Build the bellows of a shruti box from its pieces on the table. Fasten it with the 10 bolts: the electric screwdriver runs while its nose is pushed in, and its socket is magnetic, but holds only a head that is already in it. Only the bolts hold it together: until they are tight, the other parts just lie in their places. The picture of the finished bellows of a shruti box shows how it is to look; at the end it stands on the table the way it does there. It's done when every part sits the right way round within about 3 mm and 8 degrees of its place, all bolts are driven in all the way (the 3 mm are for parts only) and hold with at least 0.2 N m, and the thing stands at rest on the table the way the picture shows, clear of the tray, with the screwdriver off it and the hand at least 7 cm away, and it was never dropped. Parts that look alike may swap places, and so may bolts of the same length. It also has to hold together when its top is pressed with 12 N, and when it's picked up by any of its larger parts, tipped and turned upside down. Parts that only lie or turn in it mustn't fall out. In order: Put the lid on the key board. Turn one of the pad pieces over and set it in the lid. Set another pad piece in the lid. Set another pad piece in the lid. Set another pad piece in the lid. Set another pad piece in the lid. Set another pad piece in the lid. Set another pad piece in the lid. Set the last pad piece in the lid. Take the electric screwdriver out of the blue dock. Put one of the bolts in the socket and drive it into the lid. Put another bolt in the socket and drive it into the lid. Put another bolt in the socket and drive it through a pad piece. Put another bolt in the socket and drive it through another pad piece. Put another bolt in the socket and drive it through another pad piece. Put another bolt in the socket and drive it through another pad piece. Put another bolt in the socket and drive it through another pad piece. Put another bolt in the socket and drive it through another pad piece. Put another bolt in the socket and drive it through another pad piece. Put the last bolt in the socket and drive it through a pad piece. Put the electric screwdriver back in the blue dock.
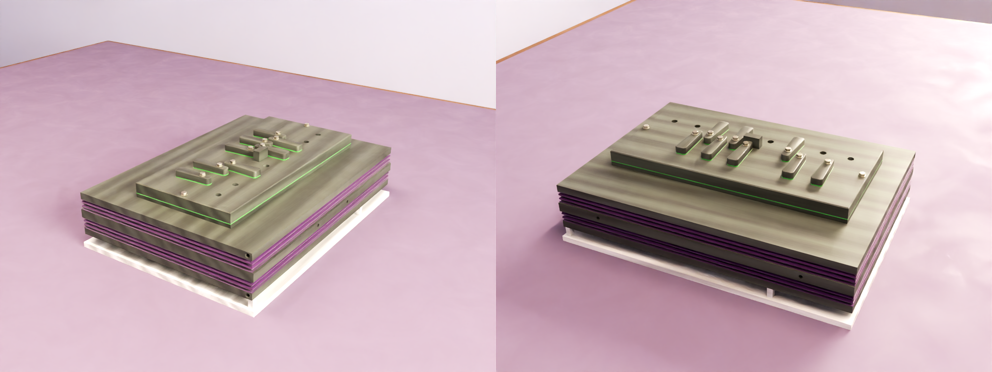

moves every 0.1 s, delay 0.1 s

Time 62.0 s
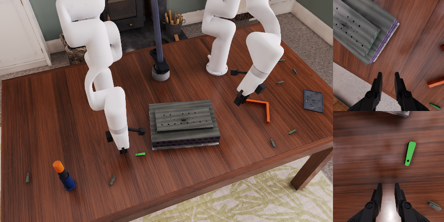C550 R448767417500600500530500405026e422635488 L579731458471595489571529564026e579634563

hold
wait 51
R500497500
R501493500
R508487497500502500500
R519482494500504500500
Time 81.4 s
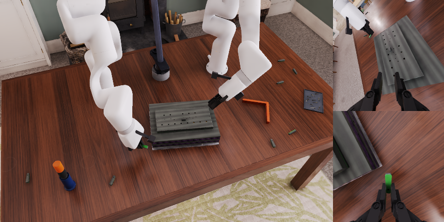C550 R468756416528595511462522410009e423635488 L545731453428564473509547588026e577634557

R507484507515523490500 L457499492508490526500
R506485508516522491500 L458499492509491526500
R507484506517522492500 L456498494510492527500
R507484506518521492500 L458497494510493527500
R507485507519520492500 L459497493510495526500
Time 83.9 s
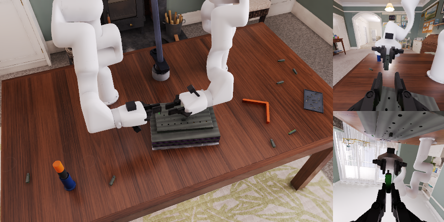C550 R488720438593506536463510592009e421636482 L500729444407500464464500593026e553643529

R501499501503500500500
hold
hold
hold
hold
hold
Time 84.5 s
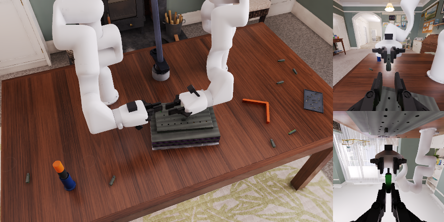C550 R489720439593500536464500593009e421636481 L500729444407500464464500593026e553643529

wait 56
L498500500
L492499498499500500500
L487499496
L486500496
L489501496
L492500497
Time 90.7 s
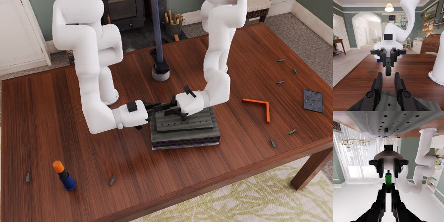C550 R489720439593500536464500593009e421636481 L496729442407499464464500593026e552644529

L496499498500499500474
L498499499
L498499500500500500500
hold
hold
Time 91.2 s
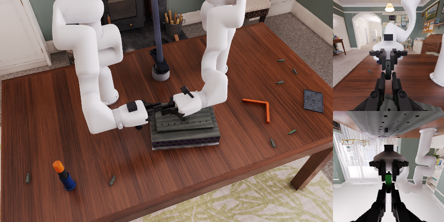C550 R489720439593500536464500593009e421636481 L494728441407499463463500593012e551644529

hold
hold
hold
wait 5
Le517498495
hold
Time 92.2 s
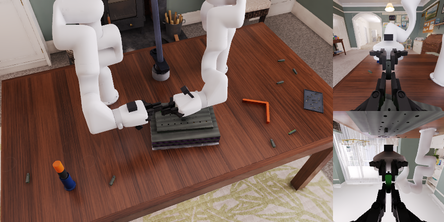C550 R489720439593500536464500593009e421636481 L494728441407499463463500593011e551644529

hold
hold
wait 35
R501500500500500500515
R501500500500500500513
hold
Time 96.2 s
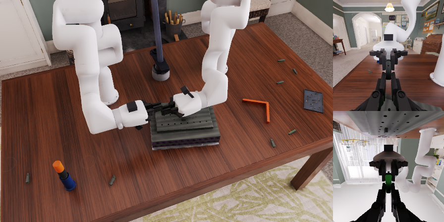C550 R489720439593500536464500593009e421636481 L494728441407499463463500593011e555643528

R500500500
hold
hold
R499500500 L501500500501500499500
R497500499 L501501500502500499500
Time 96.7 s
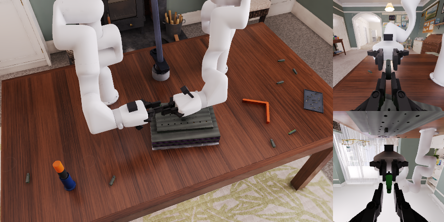C550 R489720439593500536464500593022e421636481 L494728441407499463463500593011e555643528

R492500497 L502501501506500497500
R486501494499500501500 L504504504512500493500
R480504490497500504504 L507504506518499489500
R475509485494500508500 L509507508523497487500
R472514482490499512500 L510507508524496486500
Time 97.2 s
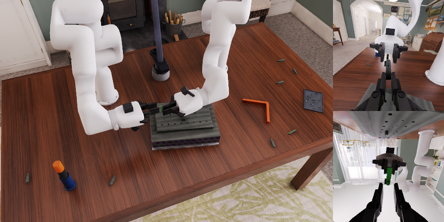C550 R485720437593501536464501593022e420637481 L495729442407510464463491593011e557640533

R472518480486498517500 L510508509524495485500
R471521478484498521500 L510506509525493484500
R472522479483497522500 L510506508524491484500
R470523479483496522500 L510506508523490484500
R469524478483495523500 L509507509522490484500
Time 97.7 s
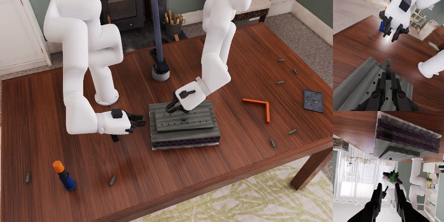C550 R469730426586538533460512591026e418635485 L501734447419550469447461575011e562636544

R468524477484495523500 L508505509521488483500
R470523478485494523500 L510505509520487483500
R470523477485494523500 L509505509519486483500
R471522476485493524500 L511507509518485482500
R471522476485492525500 L511506509517484482500
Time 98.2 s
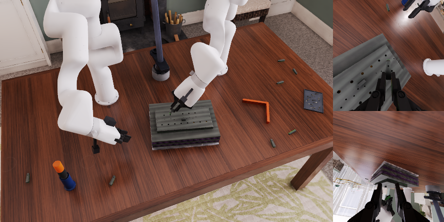C550 R452742414561576524445518582026e417635487 L506736452444580479421457545011e564635549

R472521479486492525500 L512504508516483482500
R470520480488492524500 L513505509515482481500
R470519480489492524500 L513505509514482480500
R474518480490492523500 L513507509512482481500
R479516484492493519500 L511508508509484483500
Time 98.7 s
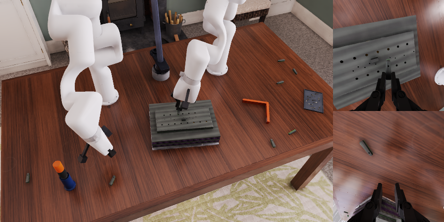C550 R436752402521597509428509569026e419635486 L512739457478597492403479507011e563635549

R485512489494495513500 L508510507507488486500
R490508494496497508500 L504511504504492491500
R496504498498499504500 L502511502502496495500
L501508500
L499504500
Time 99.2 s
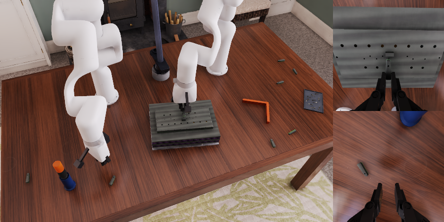C550 R429757396501600500422501563026e421636482 L516744459500600500401500487011e559636545

hold
hold
hold
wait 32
L500501500
L499502500
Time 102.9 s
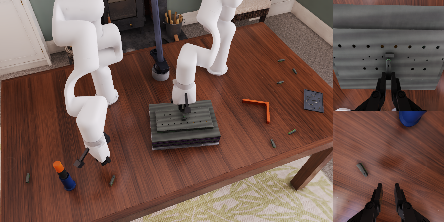C550 R429758397500600500422500563026e421636482 L516745459500600500401500487011e558636544

L500504500
L500505500
L500506500
L500506500
L500506500
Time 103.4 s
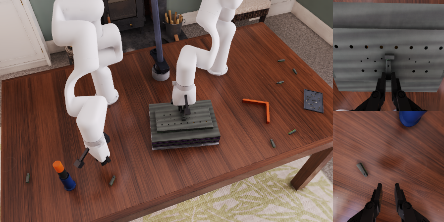C550 R429758397500600500422500563026e421636482 L516747459500600501401500487011e558637543

L500506500
L500505500
L500503500
L500502500
L500500500
hold
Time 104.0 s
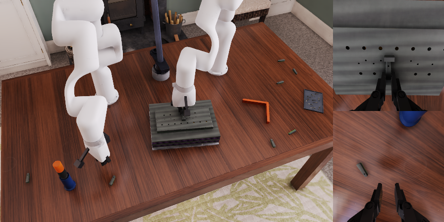C550 R429758397500600500422500563026e421636482 L516750459500600500401500487011e557637542

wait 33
L500500500500500500515
L500500500500500500505
hold
hold
L500499500
L500497500
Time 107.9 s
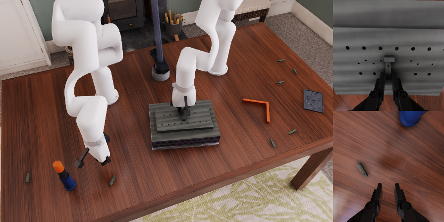C550 R429758397500600500422500563026e421636482 L516750459500600500401500487016e557637542

L500493500
L500489500
L500490500
L500494500
hold
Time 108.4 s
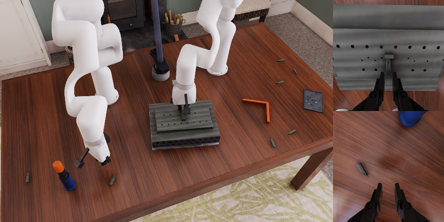C550 R429758397500600500422500563026e421636482 L516746459500600500401500487016e558637544

L500500500
hold
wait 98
R500500500500499500500
R500500500500497500500
R501501498500493500500
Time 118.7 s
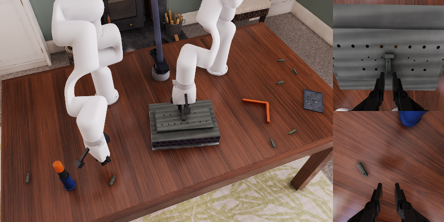C550 R429758397500600500422500563026e421636482 L516746459500600500401500487016e558637544

R502502497500487500500
R502502495500480500500
R501502495500475500500
R502502494500471500500
R503503495500471500500
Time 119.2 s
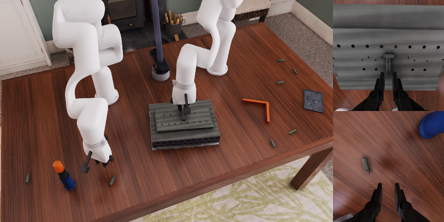C550 R430759395500600500406500534026e422637480 L516746459500600500401500487016e558637544

R503503494500470500500
R502504494500471500500
R503503493499471500500
R503503494499471500500
R503502494500470500500
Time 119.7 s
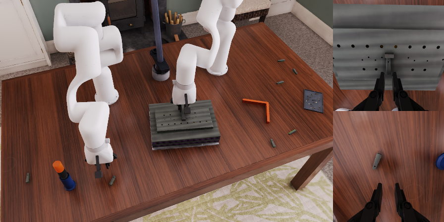C550 R432760392500600500402500481026e423638477 L516746459500600500401500487016e558637544

R503502494500470500500
R503502494500471500500
R503503494500471500500
R502503494500471500500
R503503494500470499500
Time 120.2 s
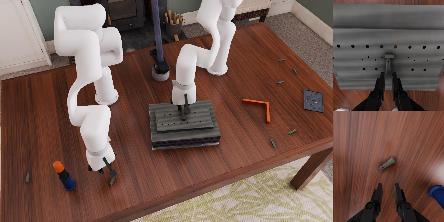C550 R433762389500600500425500433026e424639474 L516746459500600500401500487016e558637544

R502502494500471500500
R502503495500471500500
R503503495500470500500
R503503494500470500500
R502503494500471500500
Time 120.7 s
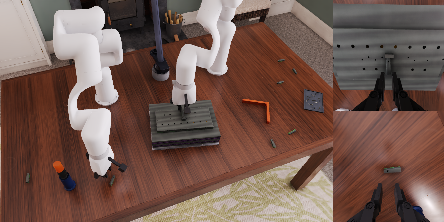C550 R435763386500600500465500406026e423641471 L516746459500600500401500487016e558637544

R503504494500471500500
R502504494500471500500
R504504495500471500500
R503502494500470499500
R503502494500471499500
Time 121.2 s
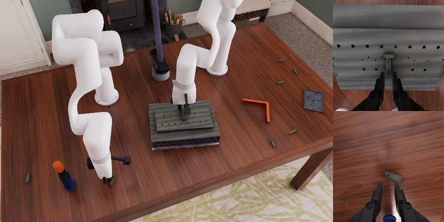C550 R436765383500600500523500403026e423642467 L516746459500600500401500487016e558637544

R502503494500470500500
R503503494500471500500
R503502493499471500500
R502502493500471500500
R503503494500471500500
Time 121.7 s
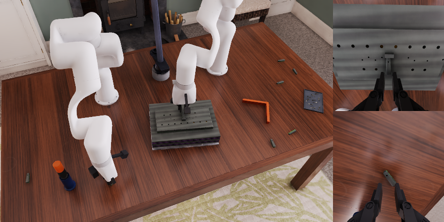C550 R438766379500600500569500428026e421644464 L516746459500600500401500487016e558637544

R503502493500471500500
R502502495500474500500
R502502496500477500500
R502501497500483500500
R501501498500489500500
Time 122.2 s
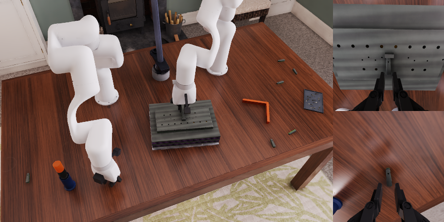C550 R439767377500600500595500467026e419646461 L516746459500600500401500487016e558637544

R499501500500495500500
hold
R501500500
hold
hold
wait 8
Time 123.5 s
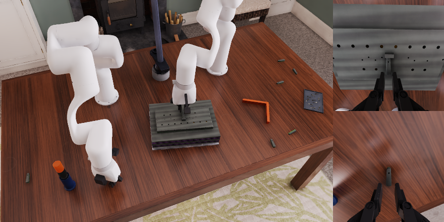C550 R439767376500600500597500474026e419646460 L516746459500600500401500487016e558637544

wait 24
R501502500500499500500
R501503500
R501505500
R500505500
R500506500
R500506500
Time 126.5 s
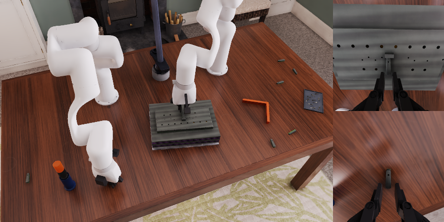C550 R439770376500600500597500475026e419647459 L516746459500600500401500487016e558637544

R500505500
R500505501
R500504500
R500504500
R500500500
hold
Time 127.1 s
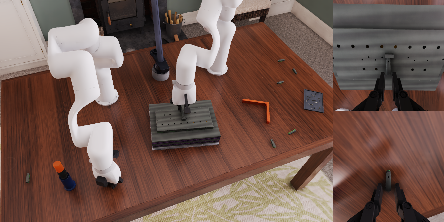C550 R439771376500600500597500475026e419648458 L516746459500600500401500487016e558637544

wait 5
R500499500500500500474
hold
hold
hold
hold
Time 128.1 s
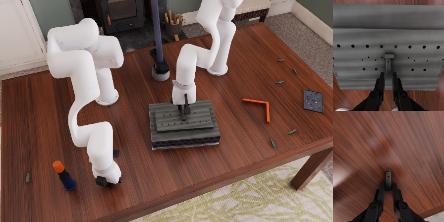C550 R439771376500600500597500475012e419648458 L516746459500600500401500487016e558637544

hold
hold
hold
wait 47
R500498500 L501498500
R501495500 L503495499
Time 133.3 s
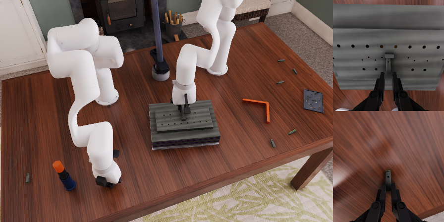C550 R439771376500600500597500475011e419648458 L516746459500600500401500487016e558637544

R504487503 L508489498
R508480507500499500500 L516484497500499500510
R517472513500497500500 L528480493
R524469520500496500500 L539481490
R531468527500495500500 L547486489500499500500
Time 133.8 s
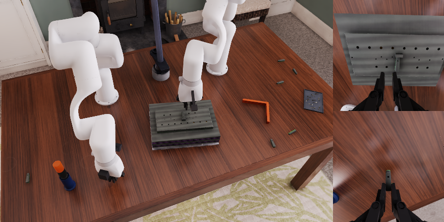C550 R443763379500600500597500476011e419644464 L522740458500600500401500486016e562635547

R533470530500495500500 L549492489
R536474530501494500500 L551498490501499500500
R538476530501494500500 L553501490500498500500
R539479529501495501500 L554505488
R541480530500495500500 L554509486500499500500
